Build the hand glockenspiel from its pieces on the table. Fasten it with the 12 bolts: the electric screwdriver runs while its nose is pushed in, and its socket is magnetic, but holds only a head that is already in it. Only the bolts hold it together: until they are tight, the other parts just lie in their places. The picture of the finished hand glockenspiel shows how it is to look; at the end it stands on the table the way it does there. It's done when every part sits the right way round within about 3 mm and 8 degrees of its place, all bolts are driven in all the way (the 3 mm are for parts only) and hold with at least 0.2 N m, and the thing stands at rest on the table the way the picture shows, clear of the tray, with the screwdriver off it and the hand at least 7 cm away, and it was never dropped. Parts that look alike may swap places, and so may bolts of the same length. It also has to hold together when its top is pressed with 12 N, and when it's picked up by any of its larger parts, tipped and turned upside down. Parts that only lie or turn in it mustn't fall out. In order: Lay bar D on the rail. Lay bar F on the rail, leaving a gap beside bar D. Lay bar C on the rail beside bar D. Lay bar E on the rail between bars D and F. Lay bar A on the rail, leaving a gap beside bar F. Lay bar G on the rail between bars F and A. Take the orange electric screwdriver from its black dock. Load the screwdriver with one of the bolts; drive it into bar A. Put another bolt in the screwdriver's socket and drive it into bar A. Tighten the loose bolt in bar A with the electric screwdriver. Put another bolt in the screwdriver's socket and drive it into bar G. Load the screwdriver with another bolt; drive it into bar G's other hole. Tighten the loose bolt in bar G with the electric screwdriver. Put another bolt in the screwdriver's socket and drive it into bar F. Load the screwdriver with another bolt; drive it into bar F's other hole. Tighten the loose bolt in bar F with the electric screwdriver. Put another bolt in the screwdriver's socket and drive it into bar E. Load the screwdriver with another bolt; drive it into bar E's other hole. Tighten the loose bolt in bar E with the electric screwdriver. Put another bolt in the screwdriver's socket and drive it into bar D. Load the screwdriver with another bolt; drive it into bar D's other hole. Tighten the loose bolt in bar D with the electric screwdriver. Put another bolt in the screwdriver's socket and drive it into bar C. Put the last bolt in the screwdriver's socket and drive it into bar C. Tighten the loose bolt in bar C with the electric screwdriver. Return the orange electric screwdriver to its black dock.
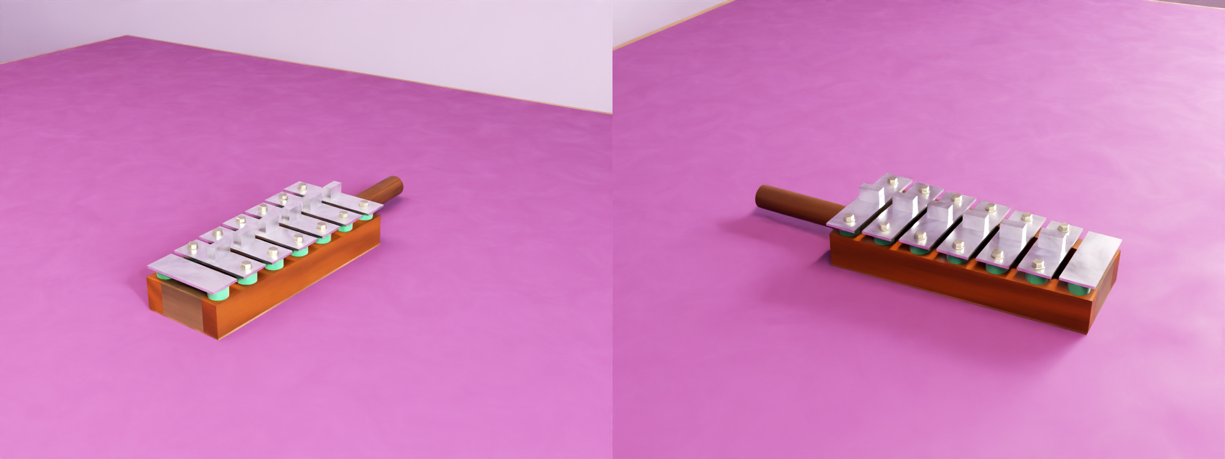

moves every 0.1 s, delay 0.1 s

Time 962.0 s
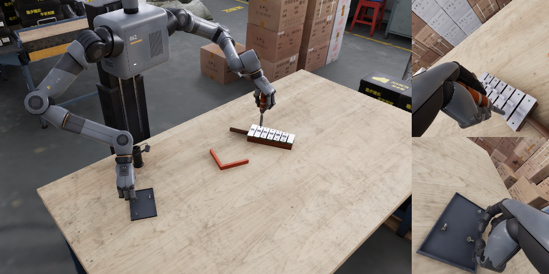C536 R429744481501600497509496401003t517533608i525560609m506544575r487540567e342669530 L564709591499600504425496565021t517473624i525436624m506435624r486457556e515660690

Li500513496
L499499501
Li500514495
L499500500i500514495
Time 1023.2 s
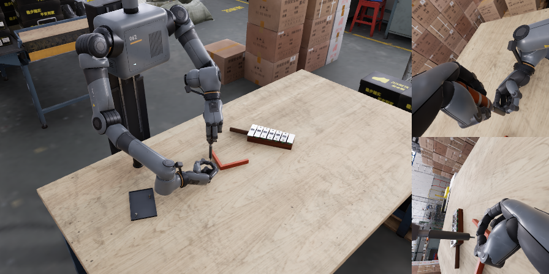C536 R503730515538492592583547470000t518541607i524552608m506544569r487542561e400693535 L504696515500600504486496599021t517473624i525436624m506435624r486457556e503682620

R493500488499499500500t499498500i500502500m500499504r500499504 L503486503i500513496e515490502
R487499482494497502500t500492501i501507501m500500505r500499505 L511488512500499500500t505468488i500513496
R480497478488494504500i501507501m500500505 L520494523500498500500i500513496
R474493479481491506500t500494500 L528499532500497500500t504468488i500513495
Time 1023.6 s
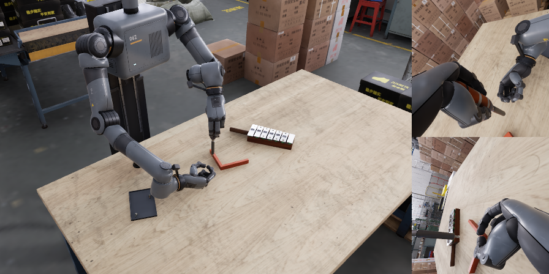C536 R497730508534501594583547470000t518535608i525558609m506544574r487540566e399690530 L508692520500600504484496599021t518473624i525436624m506435624r486457556e508680624

R470491483476489507500m500500501 L532502537500497500500i500514495
R469491485473488506500 L534504539500497500500i500514495
R469492486472487504500 L534504538500497500500i500514496
R469493486472487503500 L534503538500496500500i500514496
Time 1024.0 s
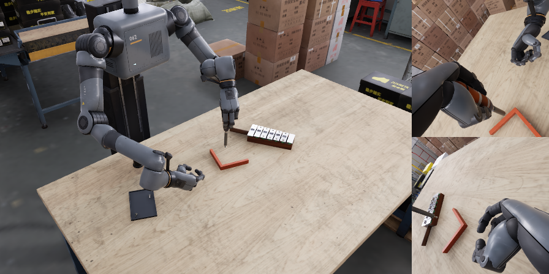C536 R483728500516541590585541467003t517533607i525560609m506544575r487540566e387687523 L523694537499600503480497598021t518473624i525436624m506435624r486457556e511683640

R469496486472487502500 L534503538501496500500i500514496
R469499487472487500500 L534503538501497500500i500514495
R469502488472487499500 L533503538500497500500i500514495
R468505488473487499500 L533504538500496499500i500514495
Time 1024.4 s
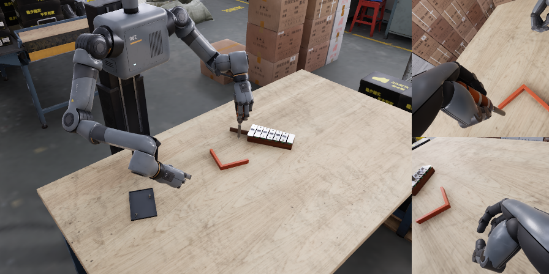C536 R469729493500576566591528468003t517533607i525560609m506544575r487540566e374683522 L538696554499600503474497597021t518473624i525436624m506435624r486457556e511683654

R468508489473487498500 L534503537500496499500t503468488i500513495
R468511489472487496500 L534502536501497500500i500513495
R468513488473488495500 L531503535501497500500i500513495
R469513489476488494500 L526506529i500513496
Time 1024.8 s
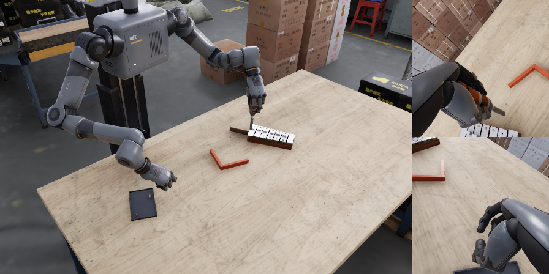C536 R455734487495596528597511478003t517533607i525560609m506544575r487540566e359681526 L553697570499600504469496595021t517473624i525436624m506435624r486457556e511681666

R472513491478489493500 L519510521500498500500i500513496
R478516493483492494500 L511512511i500513496
R485519495489495496500 L504513504i500514495
R492519497495497498500 L501508501i500514495
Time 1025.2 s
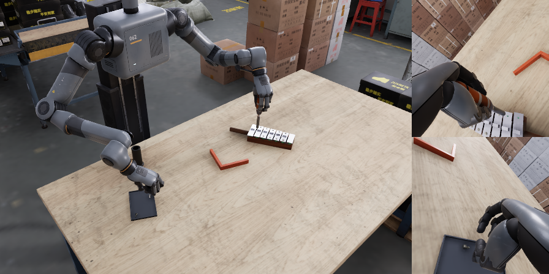C536 R445740483502600502599498490003t517533607i525560609m506544575r487540566e350679533 L558702576499600503468496595021t517473624i525436624m506435624r486457556e509682670

R497515500 Lt502469488i500514495
R500508500 Li500513496
L499499500i500513496
Li500513496
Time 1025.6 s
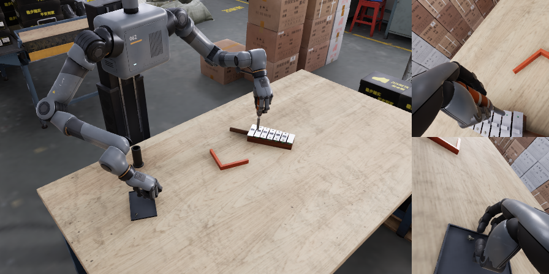C536 R445745482502600501600498491003t517533607i525560609m506544575r487540566e350680534 L558703576499600504468496595021t516473624i525436624m506435625r486457556e509682670

Lt504469488i500513496
Li500513496
Li500513496
Li500513495
Li500513495
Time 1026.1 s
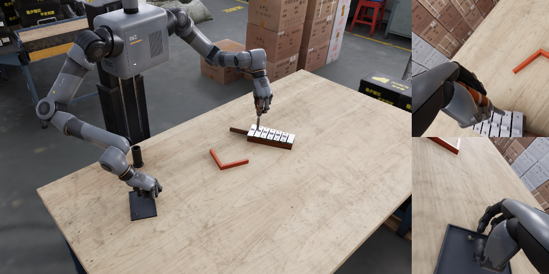C536 R445745482502600501600498491003t517533607i525560609m506544575r487540566e350680534 L558703576499600504468496595021t517473624i525436624m506435625r486457556e509682670

Li500513496
Li500513496
Li500513496
Li500513496
Li500513496
Li500513496
Li500513496
Li500513496
Li500513496
Li500513495
Li500513495
Li500513496
Li500513496
Li500513496
Li500513496
Li500513496
Li500513496
Li500513496
Li500513496
Li500513496
Li500513496
Li500513496
Li500513495
Li500513495
Li500513496
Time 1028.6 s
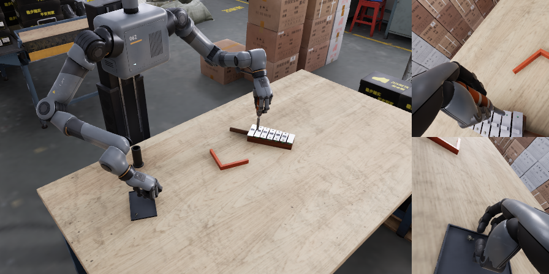C536 R445745482502600501600498491003t517533607i525560609m506544575r487540566e350680534 L558703576499600504468496595021t517473624i525436624m506435625r486457556e509682670

Li500513496
Li500513496
Li500513496
L500501500i500513496
L500503500499500499500i500513496
L499505500i500513496
L499505500i500513496
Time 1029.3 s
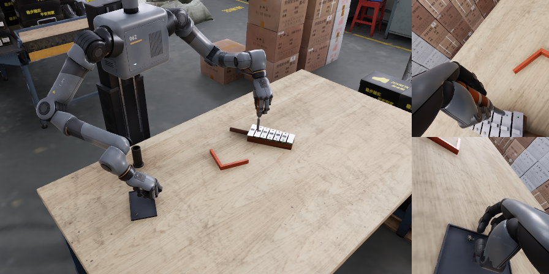C536 R445745482502600501600498491003t517533607i525560609m506544575r487540566e350680534 L558705576500600503468497595021t517473624i525436624m506435625r486457556e508682671

L500505500i500513496
L500506500i500513496
L499506500i500513496
L499504500i500513496
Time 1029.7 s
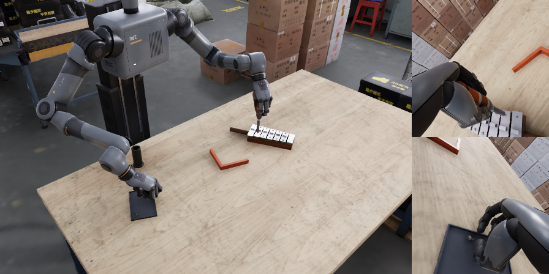C536 R445745482502600501600498491003t517533607i525560609m506544575r487540566e350680534 L558708576500600503468497595021t517473624i525436624m506435625r486457556e507683671

L500502500i500513496
L500501500i500513496m500517492
Li500513495
L500500500i500513495
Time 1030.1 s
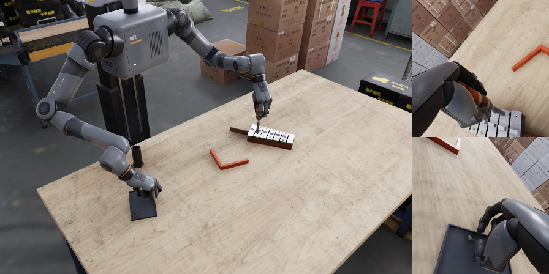C536 R445745482502600501600498491003t517533607i525560609m506544575r487540566e350680534 L558709575500600503468497595021t517473624i525436624m506435624r486457556e507683671

Li500513496
Li500513496
Li500513496
L500500500i500513496
Li500513496
L500500501i500513496
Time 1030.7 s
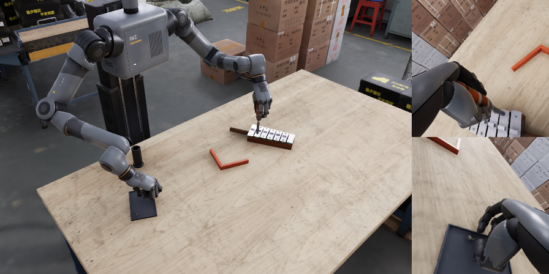C536 R445745482502600501600498491003t517533607i525560609m506544575r487540566e350680534 L558709575500600503468497595021t517473624i525436624m506435624r486457556e507683671

L500500502i500513496
L499500501i500513496
L498499500i500513496
L498499499i500513496
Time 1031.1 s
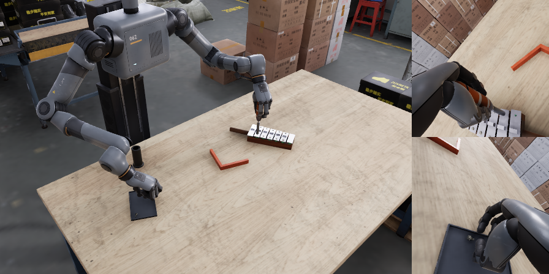C536 R445745482502600501600498491003t517533607i525560609m506544575r487540566e350680534 L558710576500600503468497595021t517473624i525436624m506435624r486457556e506683671

L499500498i500513496
L501500498i500513496
L502499500i500513496
L501499501i500513495
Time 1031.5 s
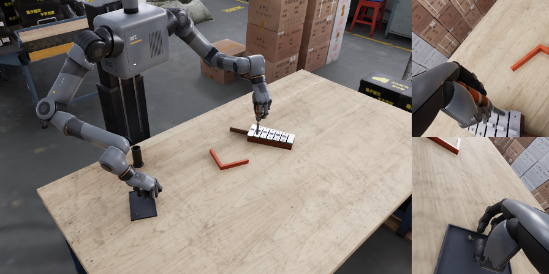C536 R445745482502600501600498491003t517533607i525560609m506544575r487540566e350680534 L558710575500600503468497595021t517473624i525436624m506435624r486457556e507683671

L500500502t504469488i500513495
L499500502i500513496
Li500513496
L499500500i500513496
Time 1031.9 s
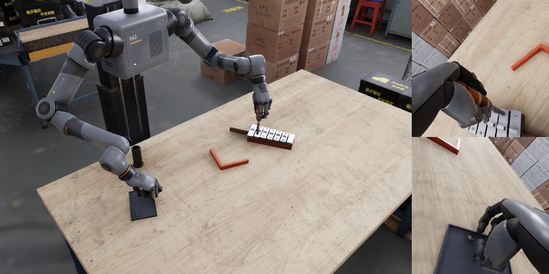C536 R445745482502600501600498491003t517533607i525560609m506544575r487540566e350680534 L558710576500600503468497595021t517473624i525436624m506435624r486457556e506683671

Li500513496
L498500500i500513496
Li500513496
Li500513496
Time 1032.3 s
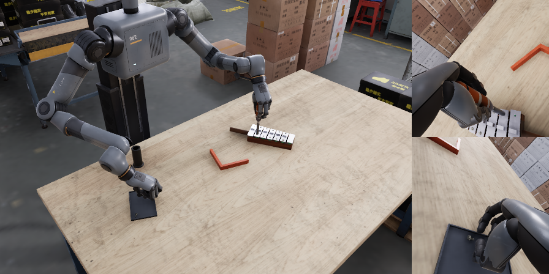C536 R445745482502600501600498491003t517533607i525560609m506544575r487540566e350680534 L558710576500600503468497595021t517473624i525436624m506435624r486457556e506684671

Li500513496
Li500513496
L500500500i500513496
Li500513496
L499500500i500513496
L499499499i500513496
L500499499i500513496
L501500500i500513495
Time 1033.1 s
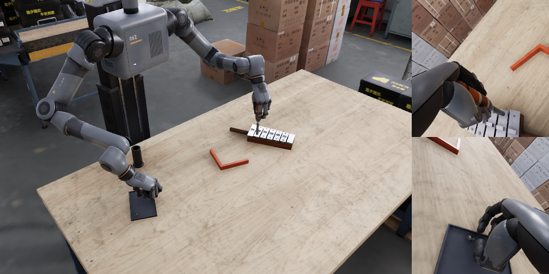C536 R445745482502600501600498491003t517533607i525560609m506544575r487540566e350680534 L557710575500600503468497595021t517473624i525436624m506435624r486457556e506684671

L501499501i500513495
Li500513496
L500499501i500513496
L499499501i500513496
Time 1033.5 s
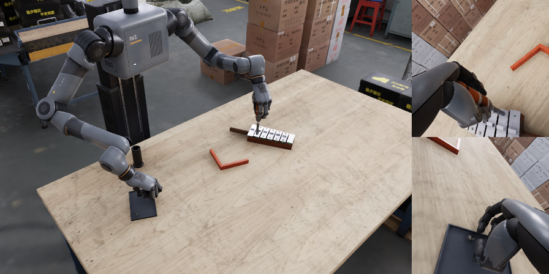C536 R445745482502600501600498491003t517533607i525560609m506544575r487540566e350680534 L558710576500600503468497595021t517473624i525436624m506435624r486457556e506683671

Li500513496
L499500499i500513496
Li500513496
L500500499i500513496
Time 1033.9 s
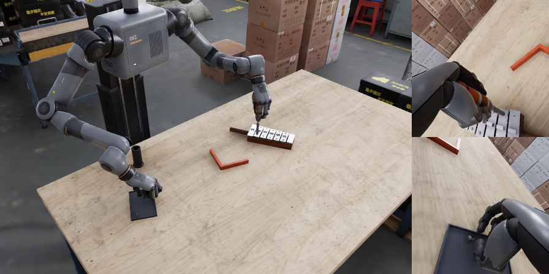C536 R445745482502600501600498491003t517533607i525560609m506544575r487540566e350680534 L557710576500600503468498595021t517473624i525436624m506435624r486457556e506684671

Li500513496
L500499501i500513496
Li500513496
Li500513496
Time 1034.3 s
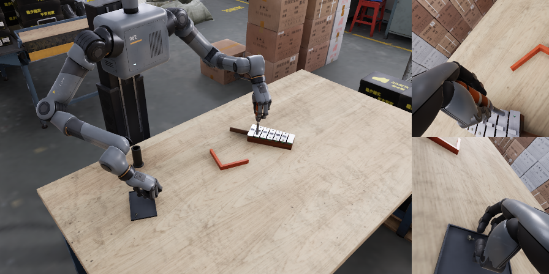C536 R445745482502600501600498491003t517533607i525560609m506544575r487540566e350680534 L558710576500600503468497595021t517473624i525436624m506435624r486457556e506683671

Li500513496
Li500513496
Li500513496
Li500513495
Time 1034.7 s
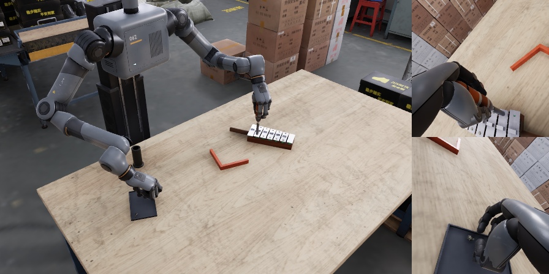C536 R445745482502600501600498491003t517533607i525560609m506544575r487540566e350680534 L558710576500600503468497595021t517473624i525436624m506435624r486457556e506683671

Li500513495
Li500513496e518476518
Li500513496
R500500501 Li500513496
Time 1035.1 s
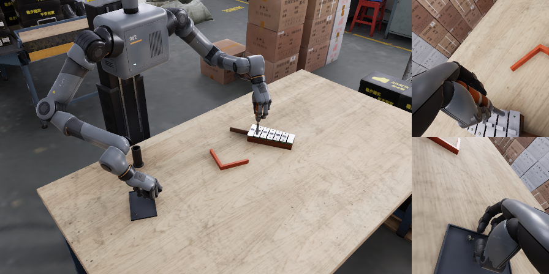C536 R445745482502600501600498491003t517533607i525560609m506544575r487540566e350680534 L558710576501600503468497595021t517473624i525436624m506435624r486457556e511677676

Li500513496
Li500513496
Li500513496
Li500513496
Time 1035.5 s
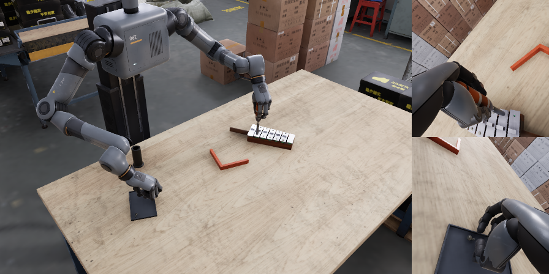C536 R445745482502600501600498491003t517533607i525560609m506544575r487540566e350680534 L558710576500600503468497595021t517473624i525436624m506435624r486457556e511677676

Li500513496
Li500513496
Li500513496
Li500513496
Li500513496
Li500513496
Li500513496
Li500513496
Li500513496
Li500513496
Li500513496
Li500513496
Li500513496
Li500513495
Li500513495
Li500513496
Li500513496
L500500500i500513496
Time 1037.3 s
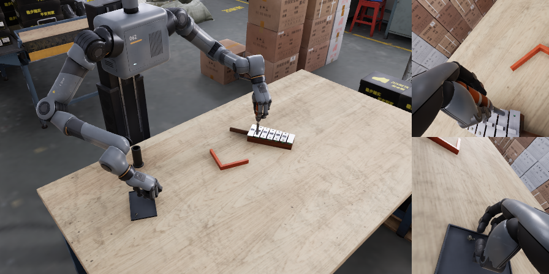C536 R445745482502600501600498491003t517533607i525560609m506544575r487540566e350680534 L558710576500600503468497595021t517473624i525436624m506435624r486457556e511677676

L500502500i500513496
L500503500i500513496
L500504500i500513496
L500506500i500513496
L500506500i500513496
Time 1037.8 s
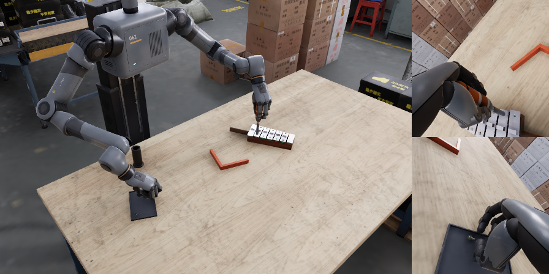C536 R445745482502600501600498491003t517533607i525560609m506544575r487540566e350680534 L558711575501600503468498595021t517473624i525436624m506435624r486457556e510678675

L500506501i500513496
Li500513496
Li500513496
L501505501i500513496
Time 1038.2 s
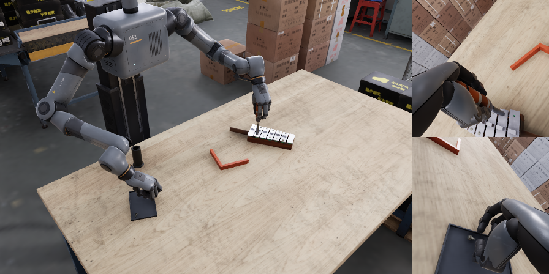C536 R444745482502600501600498491003t517533607i525560609m506544575r487540566e350680534 L558711576501600503468498595021t517473624i525436624m506435624r486457556e510678675

Li500513496
L500505501i500513496
L499505501t503469488i500513496
L499505500i500513496
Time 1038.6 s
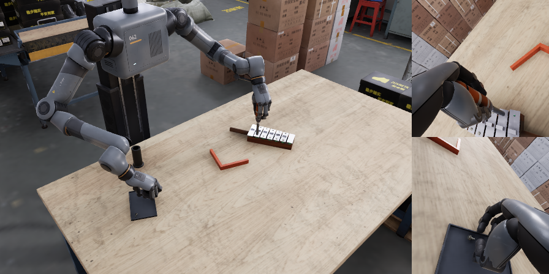C536 R444745482502600501600498491003t517533607i525560609m506544575r487540566e350680534 L558711576501600503468498595021t517473624i525436624m506435624r486457556e510678676

Li500513496
L500505500i500513496
Li500513496
L500505501i500513496
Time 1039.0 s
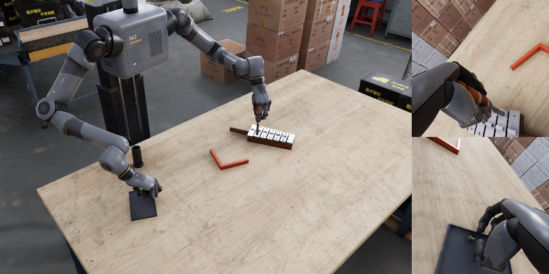C536 R445745482502600501600498491003t517533607i525560609m506544575r487540566e350680534 L558712575501600503468498595021t517473624i525436624m506435624r486457556e510678675

Li500513496
Li500513496
L500504501i500513496
L500502501i500513496
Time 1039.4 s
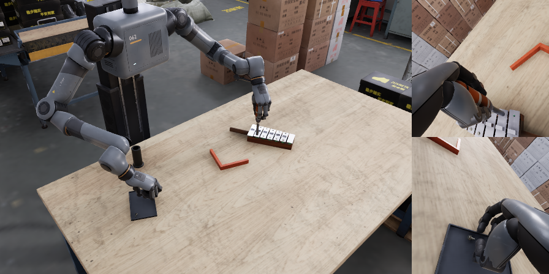C536 R445745482502600501600498491003t517533607i525560609m506544575r487540566e350680534 L558712575501600503468498595021t517473624i525436624m506435624r486457556e510678676

L500500501i500513496
L500499500i500513496
L500499500i500513496
Li500513496
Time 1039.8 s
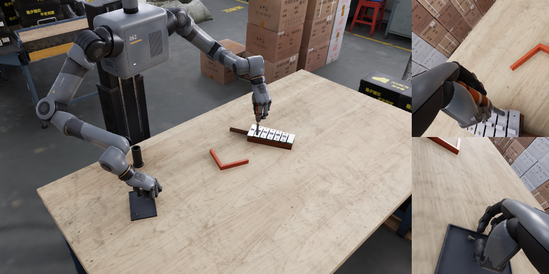C536 R445745482502600501600498491003t517533607i525560609m506544575r487540566e350680534 L558711576500600503468497595021t517473624i525436624m506435624r486457556e510678676

Li500513495
Li500513495
Li500513496
Li500513496
Li500513496
Li500513496
Li500513496
Li500513496
Li500513496
Lt502469488i500513496
Li500513496
Li500513496
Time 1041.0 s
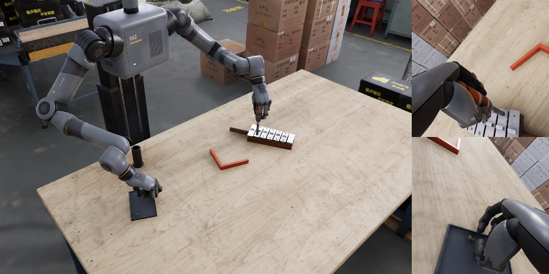C536 R445745482502600501600498491003t517533607i525560609m506544575r487540566e350680534 L558711576500600503468497595021t516473624i525436624m506435624r486457556e510678676

Lt504469488i500513496
Li500513496
Li500513496
Li500513496
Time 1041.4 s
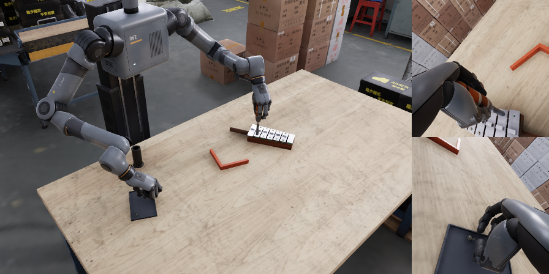C536 R445745482502600501600498491003t517533607i525560609m506544575r487540566e350680534 L558711576500600503468497595021t516473624i525436624m506435624r486457556e510678676

Li500513495
Li500513495
Li500513496
Li500513496
Li500513496
Li500513496
Li500513496
Li500513496
Li500513496
Li500513495
Li500513495
Li500513496
Li500513496
L500500500i500513496
L500504501i500513496
L500507501i500513496
L501510501i500513496
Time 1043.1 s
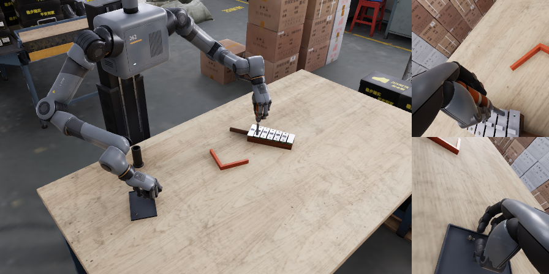C536 R444745482502600501600498491003t517533607i525560609m506544575r487540566e350680534 L558712576500600503468498595021t516473624i525436624m506435624r486457556e510678676

L501510501i500513496
Li500513496
L501508501i500513496
L501509501i500513496
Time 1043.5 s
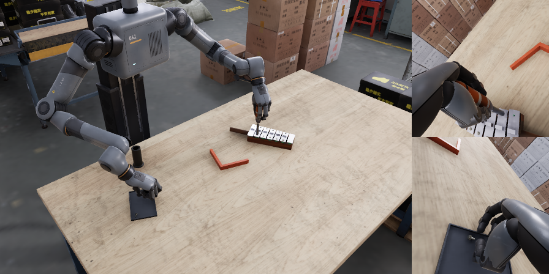C536 R444745482502600501600498491003t517533607i525560609m506544575r487540566e350680534 L558712576501600502468498595021t517473624i525436624m506435624r486457556e510678676

Li500513496
Li500513495
L501509501i500513495
L501510501i500513496
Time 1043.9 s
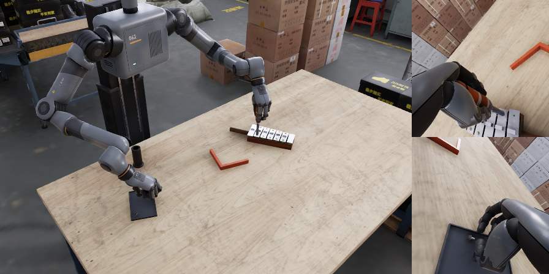C536 R444745482503600501600498491003t517533607i525560609m506544575r487540566e350680534 L558713576501600502468498595021t517473624i525436624m506436624r486457556e510678675

Lt504468488i500512496
Lt495469489i500515496m499514494
Lt491470489i500515495
Lt492469488i500515495
